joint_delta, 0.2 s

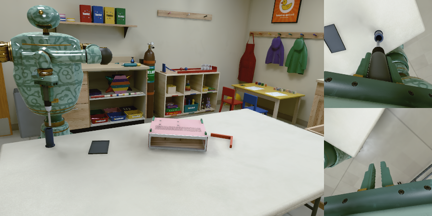R joints 88 73 -88 120 -128 105 -36, 398 -339 218, 0 0 -100, 77 -64 0, 14. L joints 98 9 -91 105 125 -107 85, 375 -30 258, 1 -1 -100, -71 -71 0, 33. Torso joints 344. Base. Camera 1689 -44 600, -85 43 -30, 44 90 4

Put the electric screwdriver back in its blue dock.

R500499500502499501502500 L501502501502501500501467 B499477503
